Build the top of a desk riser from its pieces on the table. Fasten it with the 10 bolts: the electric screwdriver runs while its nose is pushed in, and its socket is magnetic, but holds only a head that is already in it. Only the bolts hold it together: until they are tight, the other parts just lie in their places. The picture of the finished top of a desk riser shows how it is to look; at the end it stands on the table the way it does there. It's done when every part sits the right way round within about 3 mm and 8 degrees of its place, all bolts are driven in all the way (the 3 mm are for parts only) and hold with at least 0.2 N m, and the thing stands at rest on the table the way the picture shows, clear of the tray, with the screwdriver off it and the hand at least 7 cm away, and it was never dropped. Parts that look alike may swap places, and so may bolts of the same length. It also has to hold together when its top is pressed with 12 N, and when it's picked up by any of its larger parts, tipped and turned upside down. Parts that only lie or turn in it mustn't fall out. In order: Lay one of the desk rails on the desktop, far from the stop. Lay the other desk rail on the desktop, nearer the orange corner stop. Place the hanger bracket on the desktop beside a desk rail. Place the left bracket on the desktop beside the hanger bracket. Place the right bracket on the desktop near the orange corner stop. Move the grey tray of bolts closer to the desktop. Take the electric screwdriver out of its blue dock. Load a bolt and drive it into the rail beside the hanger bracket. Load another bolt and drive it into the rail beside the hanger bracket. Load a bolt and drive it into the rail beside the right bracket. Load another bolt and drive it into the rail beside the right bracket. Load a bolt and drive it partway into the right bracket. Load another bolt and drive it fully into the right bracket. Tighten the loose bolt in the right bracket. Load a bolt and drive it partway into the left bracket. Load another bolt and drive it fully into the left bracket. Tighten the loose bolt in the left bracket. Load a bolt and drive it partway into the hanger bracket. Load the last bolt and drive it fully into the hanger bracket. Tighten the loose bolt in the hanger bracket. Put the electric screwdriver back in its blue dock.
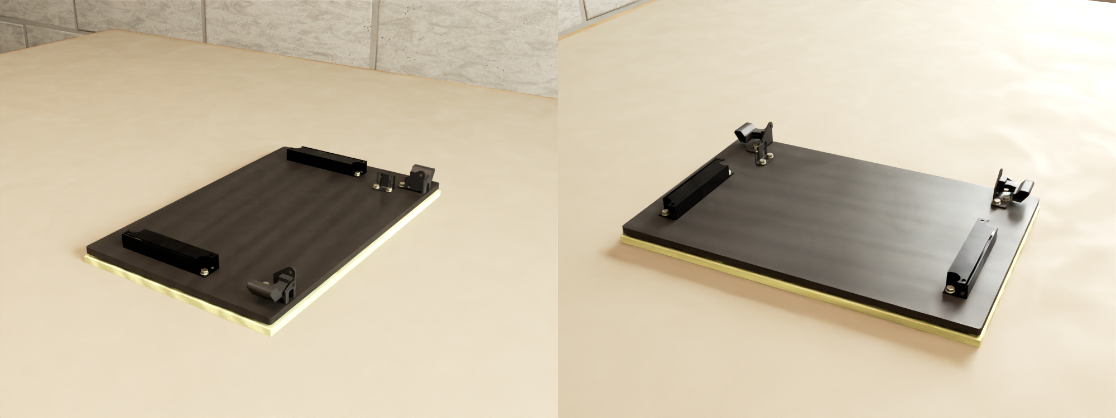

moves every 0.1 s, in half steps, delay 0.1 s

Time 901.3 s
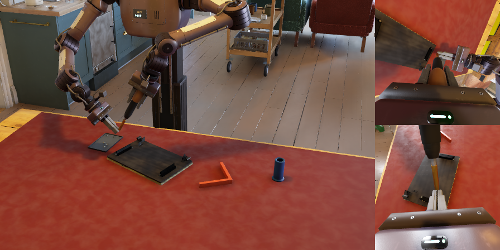C528 R426721656567571479470500405002e362654741 L445687650453587514414451514034e545601662

L499496502519464495500
L499496502520464494500
L499498502520462494500
L501498503518464495500
L501498503512478497500
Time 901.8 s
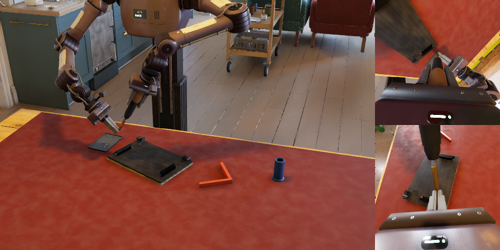C528 R426721657567571479470500405002e362654741 L444688651453587514413458474034e546604662

hold
L501496503496506500500
L501496503492512503500
L501498503495510502500
hold
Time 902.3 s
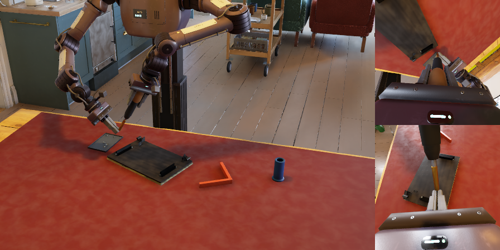C528 R426721657567571479470500405002e362654741 L445688651453587514415459468034e546605662

hold
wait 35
L499498502
R501498503500500500515
R501498503500500500514
hold
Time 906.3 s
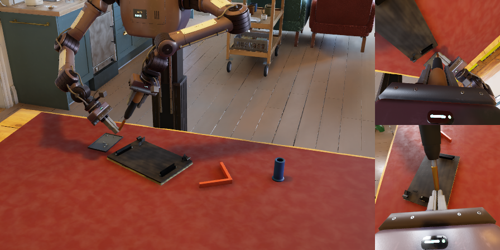C528 R426721657567571479470500405002e362654741 L445688651453587515414459470034e546605662

hold
hold
hold
hold
hold
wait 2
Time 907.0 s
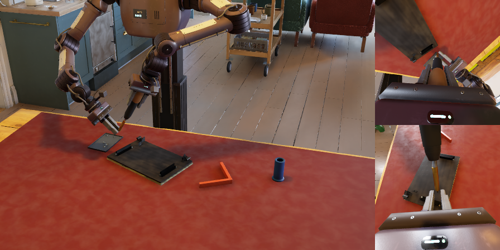C528 R426721657567571479470500405016e362654741 L444688651453587514414459470034e545605662

hold
hold
hold
hold
hold
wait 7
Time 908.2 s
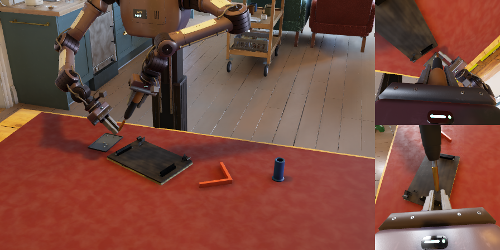C528 R426721657567571479470500405016e362654741 L444688651453587514414459470034e545605662

hold
hold
hold
hold
hold
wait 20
